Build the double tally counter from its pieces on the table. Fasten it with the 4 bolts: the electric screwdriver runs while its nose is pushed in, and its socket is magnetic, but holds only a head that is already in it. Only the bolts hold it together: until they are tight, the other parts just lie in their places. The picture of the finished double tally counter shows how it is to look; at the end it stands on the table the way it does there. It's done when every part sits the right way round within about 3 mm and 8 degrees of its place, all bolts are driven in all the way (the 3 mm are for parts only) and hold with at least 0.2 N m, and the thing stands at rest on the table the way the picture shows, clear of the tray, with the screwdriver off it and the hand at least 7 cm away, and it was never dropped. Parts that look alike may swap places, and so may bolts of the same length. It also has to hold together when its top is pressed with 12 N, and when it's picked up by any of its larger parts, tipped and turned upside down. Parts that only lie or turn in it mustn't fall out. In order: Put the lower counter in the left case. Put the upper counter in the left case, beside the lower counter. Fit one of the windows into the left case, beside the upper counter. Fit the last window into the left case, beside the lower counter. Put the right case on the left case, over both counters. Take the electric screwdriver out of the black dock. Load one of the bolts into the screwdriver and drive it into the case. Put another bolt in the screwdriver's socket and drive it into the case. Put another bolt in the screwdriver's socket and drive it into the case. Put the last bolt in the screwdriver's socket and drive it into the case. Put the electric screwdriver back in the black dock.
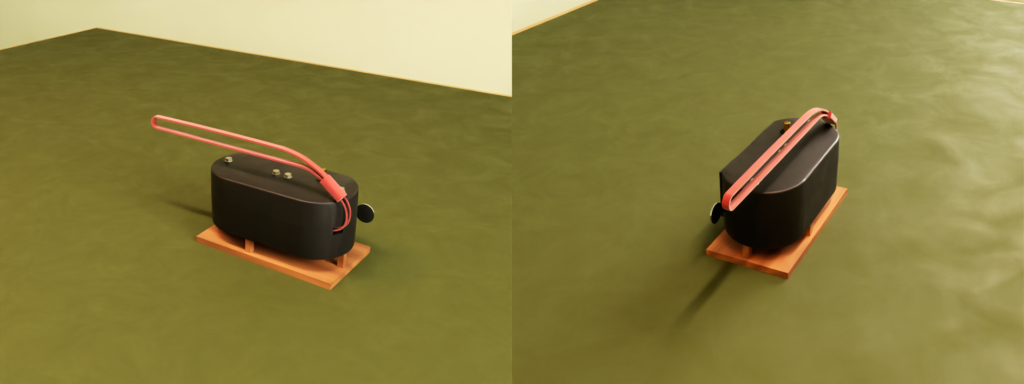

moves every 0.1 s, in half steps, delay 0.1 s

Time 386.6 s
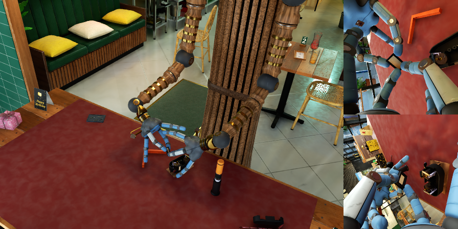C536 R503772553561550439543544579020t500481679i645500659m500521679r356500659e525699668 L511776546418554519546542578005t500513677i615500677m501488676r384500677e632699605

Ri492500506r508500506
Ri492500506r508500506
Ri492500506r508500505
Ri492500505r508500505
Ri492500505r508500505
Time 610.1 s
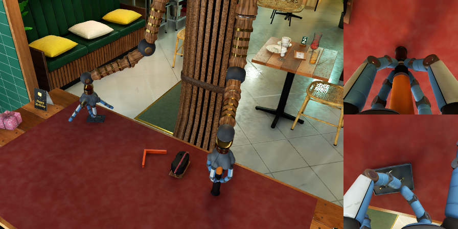C536 R376811670500600500444500583006t500487663i646500658m500513663r356500659e467697696 L569788521500600500564500577025t500524678i522500678m500479678r477500678e592697621

hold
Li467499478
hold
hold
hold
hold
Lm500537473
hold
hold
hold
hold
hold
hold
hold
hold
hold
hold
Lm499538473
hold
hold
Li468499479
hold
hold
hold
Lt500475484
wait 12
Lm500538472
hold
hold
Li469499480m499538472
Lt501475484
Lt501475484
Lt501475484
Lt501475484r535502476
Lt501475484
Lt501475484
Lt501475484
Lt501475484
Lt501475484
Lt501475484
Lt501475484
Lt501475484
Lt501475484
Lt501475484
Lt501475484
Lt501475484
Lt501475484
R504502502500498500500 Lt501475484
R504508502500496500500 Lt501475484
R504514502500494500500 Lt501474484m499539471
R505518504500494500500 Lt501474484i469499481
R505516504 Lt501474484
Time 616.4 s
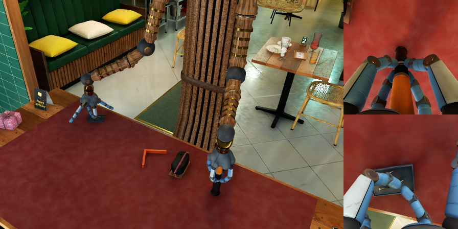C536 R376814670500600500441500581006t500487663i646500658m500513663r356500659e466696696 L569788521500600500564500577025t500524678i522500678m500479678r477500678e592697621

R502510503 Lt501474484
R502506503 Lt501474484
R501502502 Lt501474484
R502500499 Lt501474484
Lt501474484
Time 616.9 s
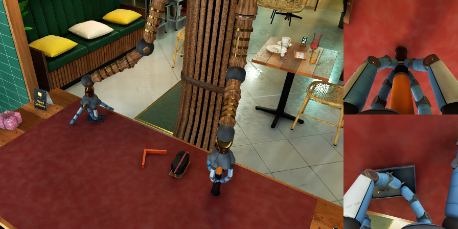C536 R377817670500600500441500580006t500487663i646500658m500513663r356500659e465696696 L569788521500600500564500577025t500524678i522500678m500479678r477500678e592697621

R503500501 Lt501474484
Lt501474484
R503500501 Lt501474484
Lt501474484i470499481
Lt501474484
Rt500500501r498500498 Lt501474484
Rt500504501m500496501 Lt501474484
Lt501474484
Rt500505500m500495500 Lt501474484
Rt500501499m500499499 Lt501474484
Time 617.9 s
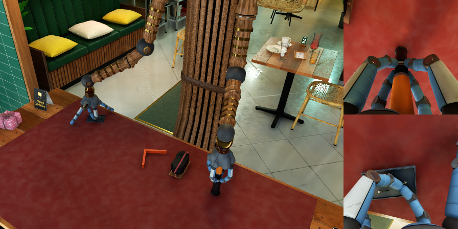C536 R377817670500600500441500580000t500491663i646500658m500509663r357500660e465696696 L569788521500600500564500577025t500524678i522500678m500479678r477500678e592697621

Rt500502499i498500502m500497498r500500499 Lt501474484
Rt500501499i495500504r502500502 Lt501474484
Ri494500505r503500502 Lt501474484
Rr501500501 Lt501474484
R501498502i495500504 Lt501474484
